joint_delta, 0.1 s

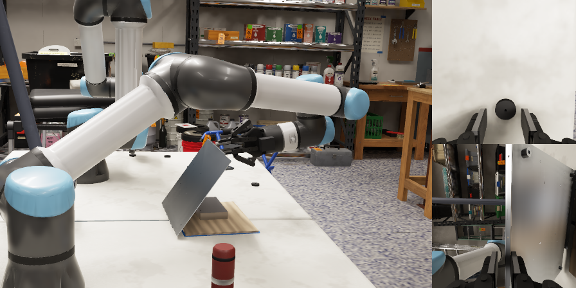R joints 25 59 39 17 70 -87, 460 8 198, -98 -9 -15, 15 2 -99, 14. L joints -87 1 140 141 90 -92, 208 763 40, 0 0 -100, 8 100 0, 40. Camera 232 -1391 485, 14 97 -19, 99 -13 4

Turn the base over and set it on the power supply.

R495517462536508515499 L500500500499500500500
